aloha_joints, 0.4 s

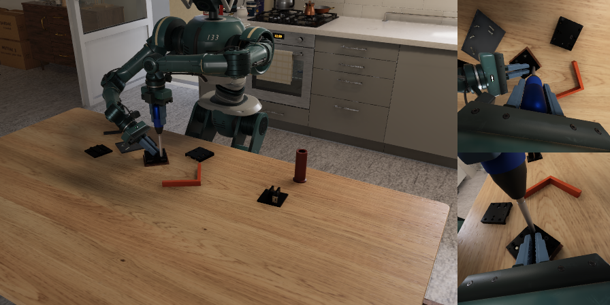R joints 45 34 -65 92 -81 57 -63, 424 -5 803, -12 78 -61, 99 16 1, 9. L joints 97 20 -97 100 -84 85 -103, 417 24 934, 0 1 -100, 6 100 1, 35. Torso joints 357. Base. Camera 1525 1064 1551, -74 -49 -45, -55 83 0
[1.700, 0.341, -1.692, 1.753, -1.467, 1.480, -1.797, 0.32, 0.791, 0.596, -1.129, 1.612, -1.416, 0.996, -1.102, 0.08, 0.357, 0.000, 0.000, 0.000]

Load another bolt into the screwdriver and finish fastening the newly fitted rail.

[1.690, 0.345, -1.698, 1.757, -1.479, 1.470, -1.808, 0.00, 0.792, 0.595, -1.129, 1.611, -1.415, 0.997, -1.103, 0.08, 0.357, 0.000, 0.000, 0.000]
